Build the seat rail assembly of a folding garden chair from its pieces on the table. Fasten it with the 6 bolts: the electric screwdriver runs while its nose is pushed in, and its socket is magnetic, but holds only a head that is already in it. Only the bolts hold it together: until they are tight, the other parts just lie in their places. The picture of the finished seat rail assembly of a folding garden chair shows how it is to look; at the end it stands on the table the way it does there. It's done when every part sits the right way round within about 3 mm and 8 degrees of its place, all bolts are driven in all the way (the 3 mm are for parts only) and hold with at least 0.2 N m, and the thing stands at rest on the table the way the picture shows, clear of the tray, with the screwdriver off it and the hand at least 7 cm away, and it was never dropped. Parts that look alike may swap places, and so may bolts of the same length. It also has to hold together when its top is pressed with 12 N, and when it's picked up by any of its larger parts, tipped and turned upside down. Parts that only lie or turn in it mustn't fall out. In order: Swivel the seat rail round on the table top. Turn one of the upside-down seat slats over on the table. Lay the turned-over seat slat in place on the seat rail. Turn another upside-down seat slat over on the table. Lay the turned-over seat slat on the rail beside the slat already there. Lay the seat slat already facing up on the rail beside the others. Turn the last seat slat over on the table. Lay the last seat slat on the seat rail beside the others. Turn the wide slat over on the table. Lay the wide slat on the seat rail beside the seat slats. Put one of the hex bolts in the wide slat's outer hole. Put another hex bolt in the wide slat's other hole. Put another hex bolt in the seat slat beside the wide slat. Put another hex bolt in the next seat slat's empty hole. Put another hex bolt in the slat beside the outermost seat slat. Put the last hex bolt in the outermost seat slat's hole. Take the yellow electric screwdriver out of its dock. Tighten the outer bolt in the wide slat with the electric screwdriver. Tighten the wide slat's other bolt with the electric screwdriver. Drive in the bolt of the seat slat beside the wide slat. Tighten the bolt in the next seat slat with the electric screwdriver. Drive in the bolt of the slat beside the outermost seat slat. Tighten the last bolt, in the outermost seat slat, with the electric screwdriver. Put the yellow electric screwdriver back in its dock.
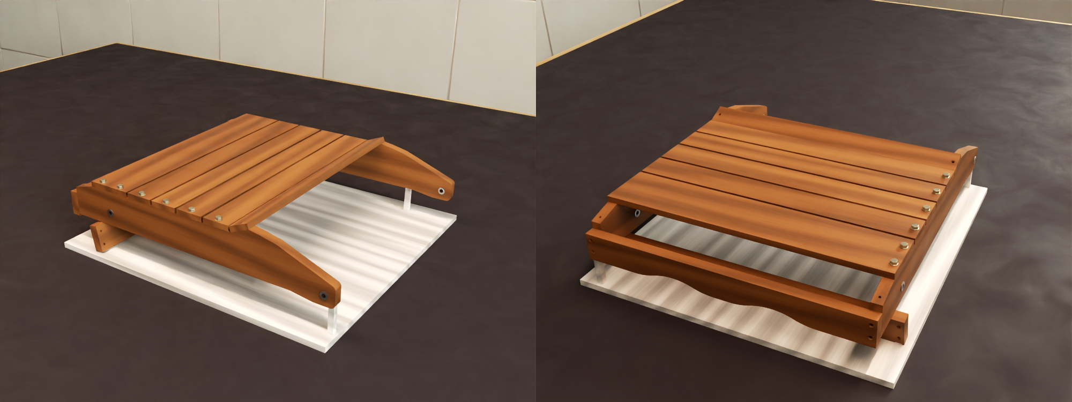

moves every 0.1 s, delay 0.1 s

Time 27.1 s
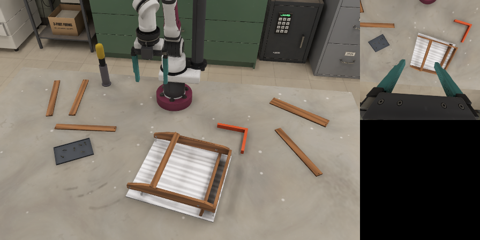C544 R475658459500600500599500485080

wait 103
R505505498500502498460
R513514495500504495460
R522525493501508492460
R531533491501512489468
R537538491501515487500
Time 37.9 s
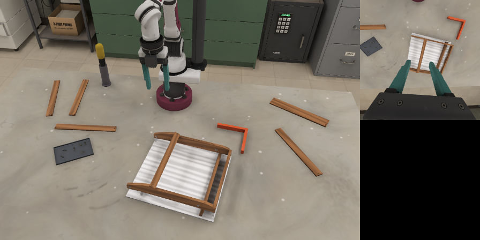C544 R481666457508600501597492476043

R540538492502518486500
R541538493503521485500
R542538495504524485500
R541536497506527485500
R538535498508529486500
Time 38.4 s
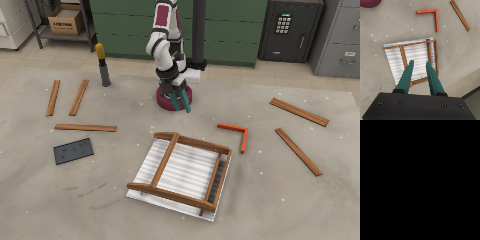C544 R503687454533595499577473442032

R534534500508530487500
R530532501509531488500
R524531503511532490500
R520530504512532492500
R515530506512532493500
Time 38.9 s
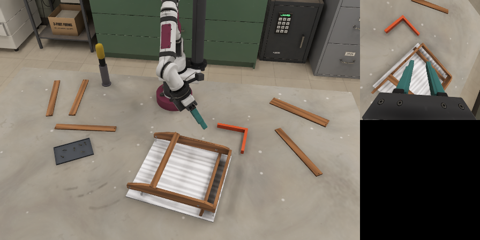C544 R519705456549587493528476407032

R511530508512532495500
R506530509512531496500
R502531510512529498500
R500530509510522499500
R500528506505511500500
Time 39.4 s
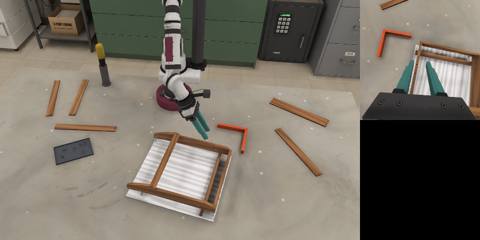C544 R524721460548586484473498404032

R500520503502504500500
R499509501
hold
hold
hold
hold
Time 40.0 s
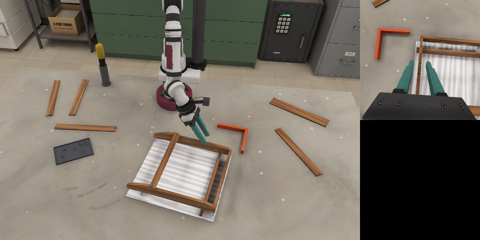C544 R524727461548587484467501406032

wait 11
R501501500
R502507500
R503513499499500500500
R502518499
R501519500
R500518500
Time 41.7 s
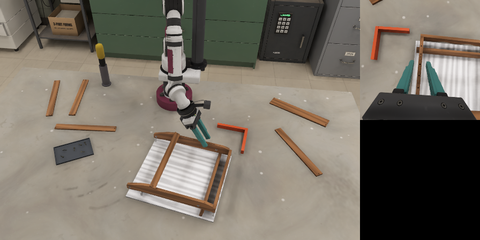C544 R525732461548586484467500406032

R500515500
R499509500
R499503500
hold
R500500500500500500468
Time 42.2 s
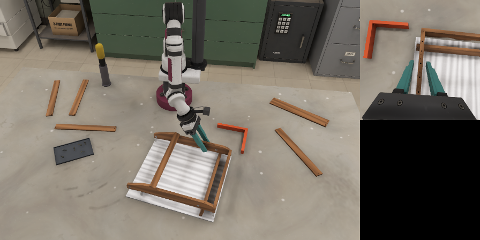C544 R525739461548586483467500406032

hold
hold
hold
hold
hold
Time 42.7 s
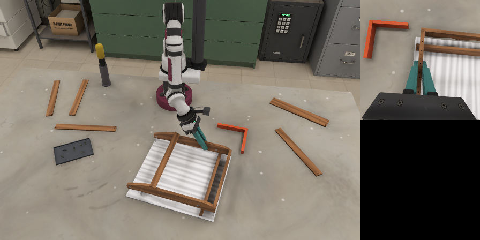C544 R525739461548586484467501406009

hold
hold
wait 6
R498500503500498501500
R494500506500495501500
R489500510499490500500
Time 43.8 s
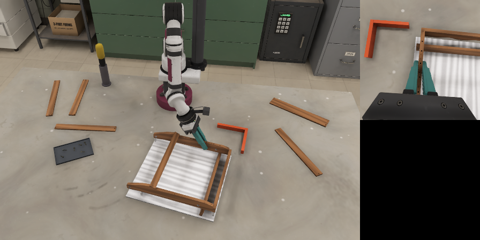C544 R524739462548587485468501405009

R486500512500486500500
R482500514500483501500
R479500516501480500500
R477501516501478500500
R475501514501478501500
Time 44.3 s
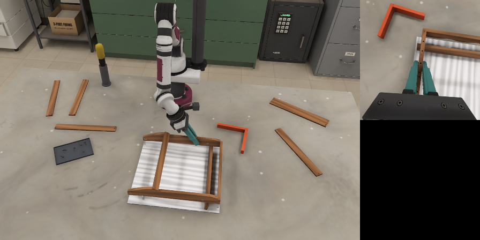C544 R514738468550586496493500400010

R474500513501478501500
R474500511501478501500
R474500509501477501500
R473500508501477501500
R473501506501478501500
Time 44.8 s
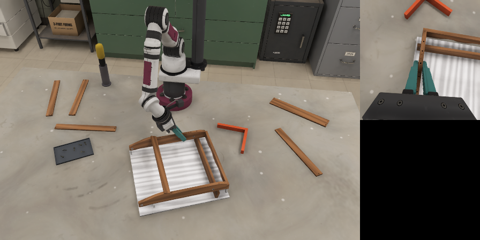C544 R500738473548586514530499405011

R473501504502477501500
R473501502502477501500
R473501500501477502500
R473500498501477502500
R473500496501477502500
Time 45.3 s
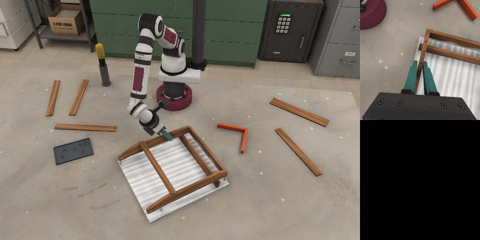C544 R485739473540586530562498421014

R475501495502477502500
R476501494501477502500
R479500494501480502500
R483500493501483502500
R487500494501485502500
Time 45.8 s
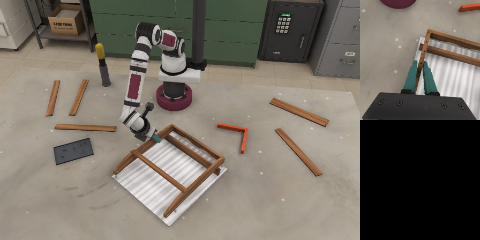C544 R473738469528586542584498446014

R490501496501488503500
R494500498500492503500
hold
hold
R499500501501497502500
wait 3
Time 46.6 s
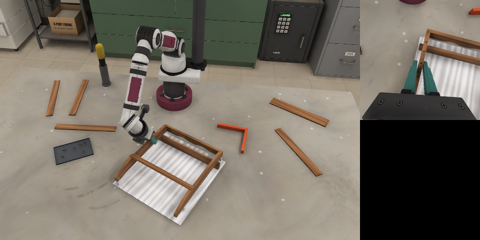C544 R470739467523587544590499456014

R499500501501497502518
hold
hold
hold
hold
hold
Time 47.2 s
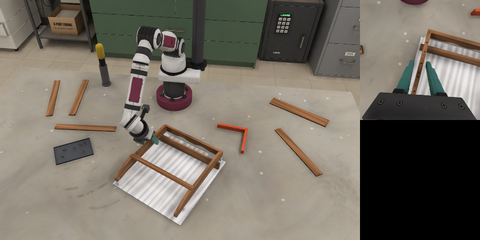C544 R470738467521587546591500458032

hold
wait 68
R500500500500501500500
R500500500500503500500
R500500500501506501500
R501500500501508501500
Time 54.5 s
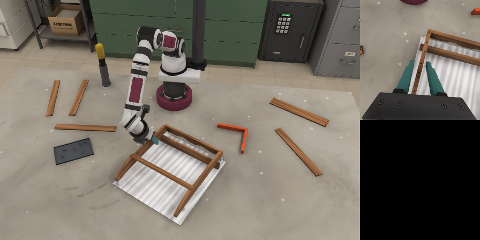C544 R470738467521587545590501457032

R501500499501509501500
R501500499500507501500
R501500500500505500500
hold
R500500500
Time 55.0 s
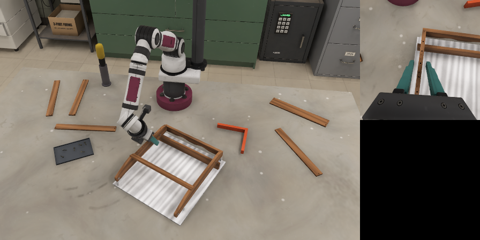C544 R470738467526586543584503445032

hold
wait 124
R500498500
R500488500
R499477500
R498467500499498500500
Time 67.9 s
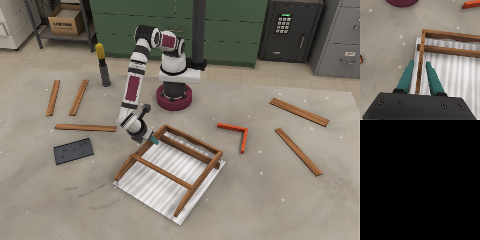C544 R470736467526586543583502445032

R495463501498495499516
R486473504493487495500
R478488508489479492500
R474502511487474492500
R473510512486472492500
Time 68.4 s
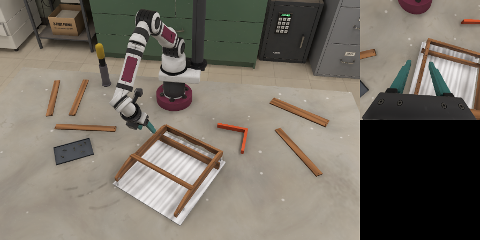C544 R464723469524589539592492461048

R473513512486471493500
R474513512486471495500
R475512513486471496500
R475512513486471496500
R476512514487470498500
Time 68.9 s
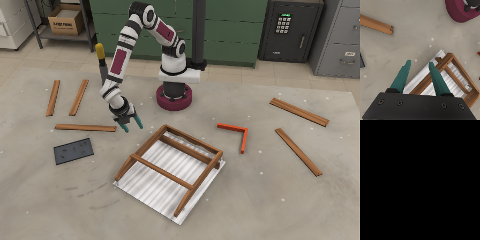C544 R450729474519595526596476516048

R477511515488470499500
R478510516488470500500
R479510516489469501500
R480509517490469502500
R480508518490469503500
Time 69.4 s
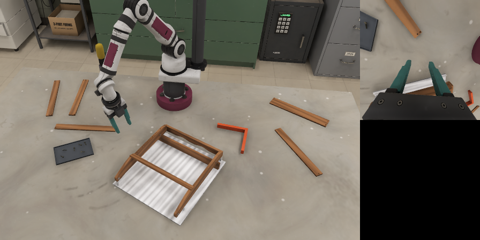C544 R439735482512599512571483569048

R481508518491469504500
R482508518492469505500
R484511518494470505500
R486514517495474505500
R491518511497483504500
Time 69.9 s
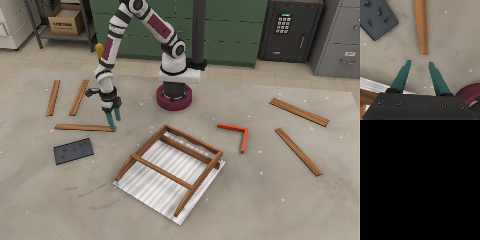C544 R430739491502600500523499597048

R496519505
R500513501500498501500
R500505500
hold
hold
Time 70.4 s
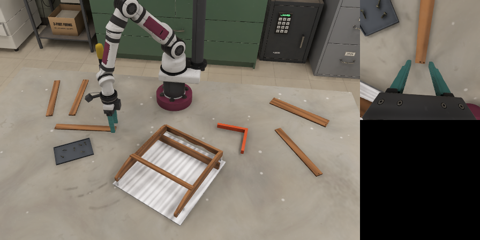C544 R428747494499600497507503600048

hold
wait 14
R499501500502501500500
R499503500503502500500
R500504500
R500504500
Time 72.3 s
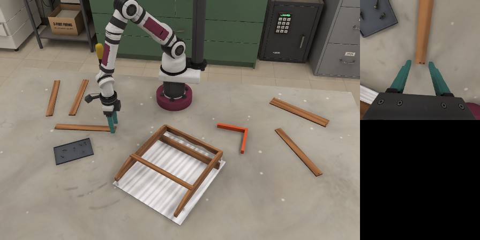C544 R427747494499600500509500600048

R500504500
R500504500
R500503500
R500503500
R499503500
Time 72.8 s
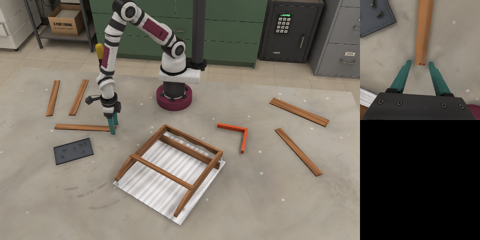C544 R427749494499600500509500600048

R499503500
R500500500
hold
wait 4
R500500500500500500460
R500500500500500500460
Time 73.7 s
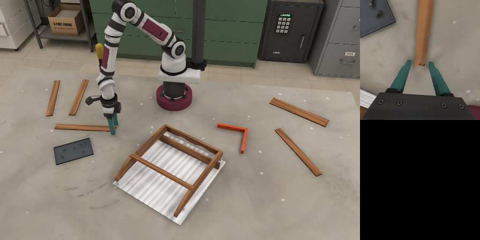C544 R427750494499600500509500600048

R500500500500500500460
R500500500500500500466
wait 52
R500493500
R500481500
R496468497501499500500
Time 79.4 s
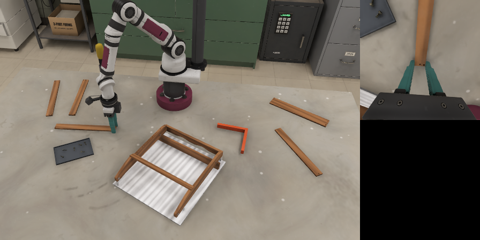C544 R427749494499600500509500600028

R489458492502498500500
R484452488502498499500
R481450485503498499500
R481450484503498500500
R483450486503498500500
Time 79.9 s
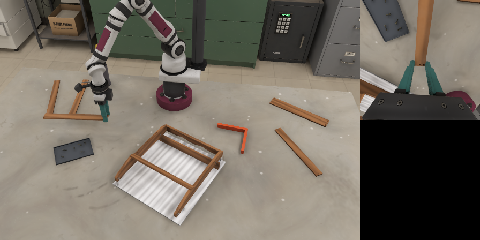C544 R421727489499600503506498600028

R486449488502499500500
R489448490502500500500
R492446491503502501500
R495446491504505501500
R500450488506511505500
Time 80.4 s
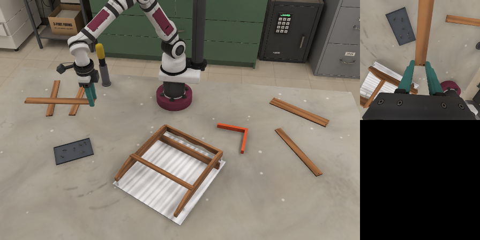C544 R415699483498600507506493600028

R505456482509518510500
R508467477510523515500
R509480474509525519500
R509489472506525523500
R509494469503523525500
